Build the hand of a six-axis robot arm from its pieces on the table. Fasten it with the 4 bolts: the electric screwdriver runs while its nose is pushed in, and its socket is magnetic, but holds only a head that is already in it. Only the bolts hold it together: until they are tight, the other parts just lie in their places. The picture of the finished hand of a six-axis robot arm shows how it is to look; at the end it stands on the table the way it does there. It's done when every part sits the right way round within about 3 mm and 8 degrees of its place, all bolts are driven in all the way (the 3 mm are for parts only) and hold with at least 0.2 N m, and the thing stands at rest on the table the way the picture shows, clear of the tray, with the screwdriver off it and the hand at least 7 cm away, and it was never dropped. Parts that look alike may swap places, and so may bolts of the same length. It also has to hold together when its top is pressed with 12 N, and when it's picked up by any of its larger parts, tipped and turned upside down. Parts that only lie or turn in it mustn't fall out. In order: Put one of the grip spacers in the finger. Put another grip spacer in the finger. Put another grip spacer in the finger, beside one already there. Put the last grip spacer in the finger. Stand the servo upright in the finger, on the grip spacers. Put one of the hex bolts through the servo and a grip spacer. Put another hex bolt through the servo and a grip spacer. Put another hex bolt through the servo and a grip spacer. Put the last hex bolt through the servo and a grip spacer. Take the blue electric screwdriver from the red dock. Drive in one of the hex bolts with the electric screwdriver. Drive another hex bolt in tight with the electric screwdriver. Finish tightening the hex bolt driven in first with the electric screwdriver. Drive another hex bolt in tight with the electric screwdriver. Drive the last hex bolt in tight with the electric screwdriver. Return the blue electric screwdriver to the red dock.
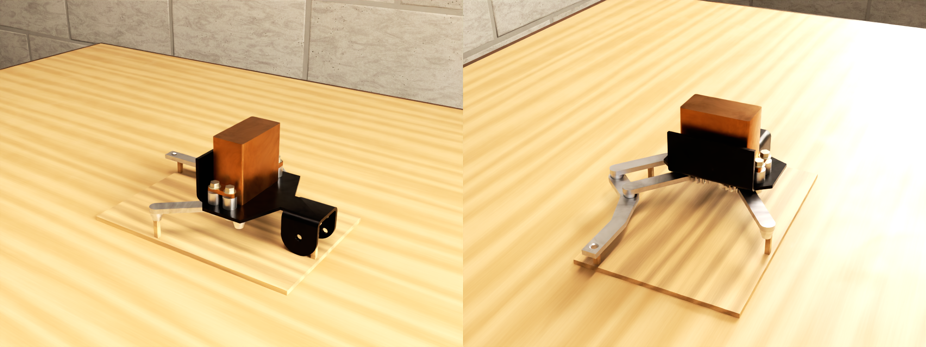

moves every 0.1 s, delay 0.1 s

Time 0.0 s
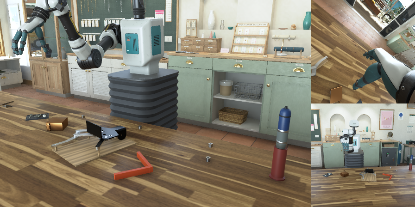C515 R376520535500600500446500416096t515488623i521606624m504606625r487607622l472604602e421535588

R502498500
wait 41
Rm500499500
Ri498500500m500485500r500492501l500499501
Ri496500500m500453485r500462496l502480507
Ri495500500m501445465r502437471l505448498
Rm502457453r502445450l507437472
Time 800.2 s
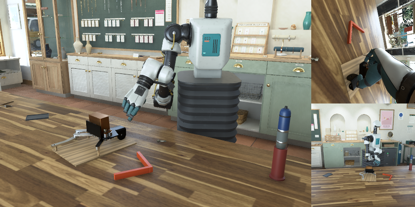C515 R479588515465592516484511402028t516516608i517573607m506543574r490540566l478539560e509586594

R519510505498488486500t501510498i501488500
R520511503498488486500t501510499i501495500
R520511503498488486500t501507500i501496500
R520510503498488486500t501505500i500498500
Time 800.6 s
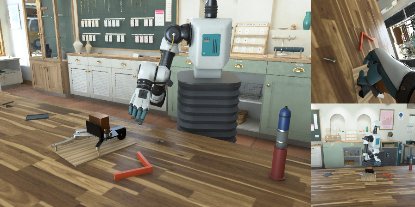C515 R487594517482598509503510401010t517528607i518563608m506543574r490540566l478539560e499585603

R520510503498488486500t500498500i500498499
R520511503497488486500t500498499i501495498m500500498r500501498l500500498
R519510503498489487500t500500498i501496498m500500497r500500497l501500497
R518507502498490488500t500501499m500500497r500500497
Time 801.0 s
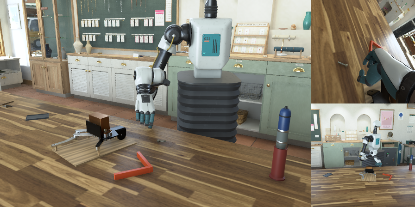C515 R496599518500600505522505403008t517528606i519558606m506543572r490540565l479539558e488581612

R514505501498492491500t500502500m500500497r500500497l501501497
R509505502499495493500t500501500m500500497r500500497
R505502501499497496500t500501500m500500497r500500497l500500498
Rm500500497r500500497l500500498
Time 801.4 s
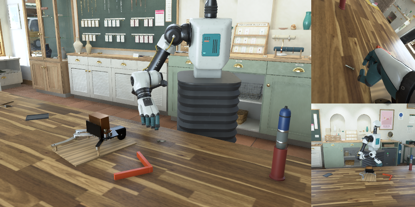C515 R500601518510599503531500405006t517530605i519558606m506543569r490540561l479540555e482578615

R502499500t500501500m500500497l500500498
Rr500501498l500501498
Rm500501498
Rt500502501i499504502m500499507r500500506l500499506
Rt500502500m500500509
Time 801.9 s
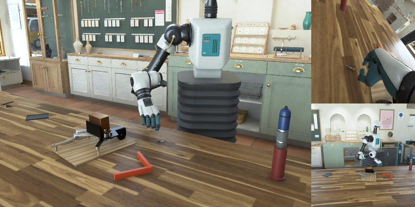C515 R500601518510599503531500405005t517531605i519558606m506544565r490541559l479540553e483578615

Rt500501501m500499507
hold
Rm500501501r500500502l500500501
Rr500500501
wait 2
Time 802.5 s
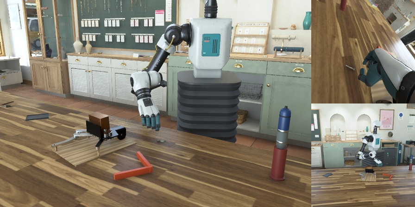C515 R500601518510599503531500405005t517532607i518562608m506544574r490540566l479539560e483578615

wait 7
R504504502500501500500
R510512505500503500500
R512518506500504500500
R511519504500503500500
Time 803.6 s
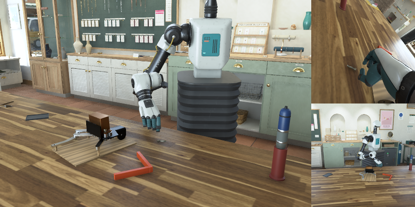C515 R503605520510599503528500404005t517532607i518562608m506544574r490540566l479539560e490582617

R507518502
R505517501500501500500
R502511501
R501505501
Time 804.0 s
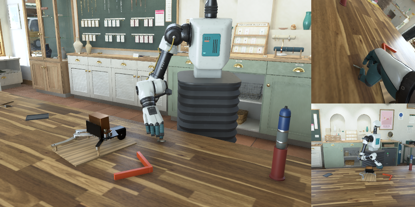C515 R505612521511599503526500403005t517532607i518562608m506544574r490540566l479539560e497584619

hold
hold
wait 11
R502499500
R503502500500498501500
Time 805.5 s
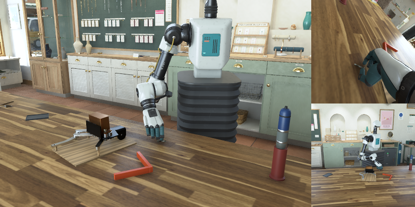C515 R505613521510599503526500403005t517532607i518562608m506544574r490540566l479539560e497585619

R503506500500497501500
R503507499500497500500
R503506499500498500500
R502503500
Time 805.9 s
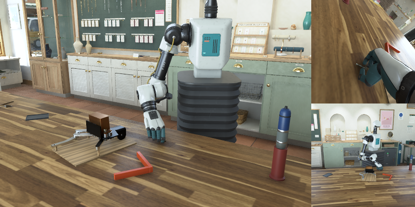C515 R506616520510599503530500405005t517532607i518562608m506544574r490540566l479539560e499585619

hold
hold
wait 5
R501500500
R500501500
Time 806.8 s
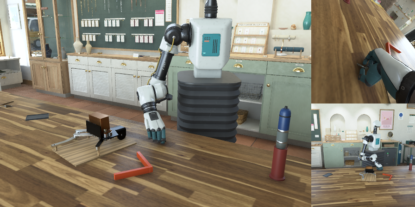C515 R506617521510599503530500405005t517532607i518562608m506544574r490540566l479539560e500585619

R500502500
R501502501
R501499500
Ri500499500
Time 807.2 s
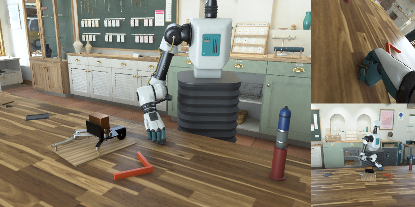C515 R506617521510599503530500405005t517533606i518562608m506544574r490540566l479539560e500585619

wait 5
Rt500501500
hold
Rt500503500i500497500
R501499501t500501499i500499499
Rt501503498i501496498m500500497r500500498l500501498
Rt501503498r500500497l501500497
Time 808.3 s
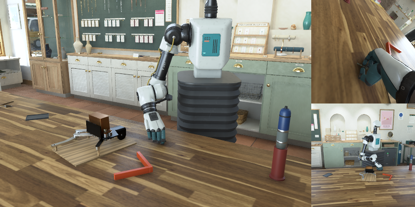C515 R506617521510599503530500405002t518535606i518559607m507544574r490540566l479539559e499585619

R501499500m500500497l501500497
Rt500502500i500499500m500500497r500500497l501500497
Ri500499500m500500497r500500497
Rm500500497l500500498
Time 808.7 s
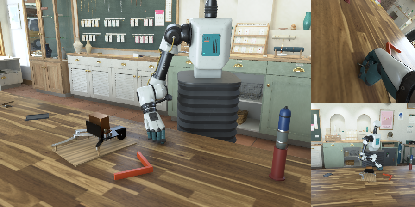C515 R506617521510599503530500405000t518537605i519557606m507544569r490540562l479539555e500585619

R501499500t500501500i500498500m500500497r500500497l500500498
R501500500t500502500m500500497l500501498
Rm500500497r500501498
R501500500l500501499
Ri500498500r499501499l500501499
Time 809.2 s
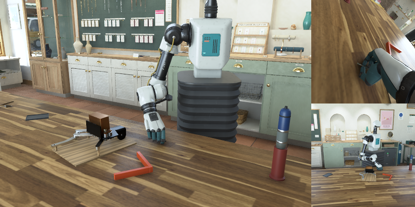C515 R506617521510599503530500405000t518538605i519556606m507544565r491541559l479540553e500585619

Rr499501499
hold
Rt500502499m500501500r500501499
hold
hold
Rt500502500
hold
hold
Ri500497499
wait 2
